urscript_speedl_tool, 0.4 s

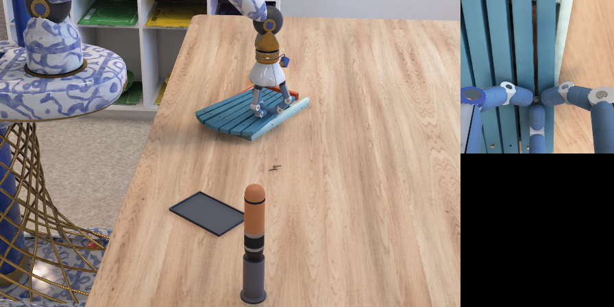R 93 870 1795, 0 100 -1, 45 -1 -89, 12, tips 0 -15 132, 12 7 132, -12 7 132. Base. Camera 903, 0 48 88, 100 0 0

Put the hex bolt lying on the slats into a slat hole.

speedl(in_tool([-0.004, 0.001, -0.002, 0.04, -0.01, 0.08]), a=5)
rq_move(232)
set_thumb([0.000, 0.000, 0.000])
set_index([0.000, 0.000, 0.000])
set_middle([0.000, 0.000, 0.000])
set_base([0.000, 0.000, 0.000])
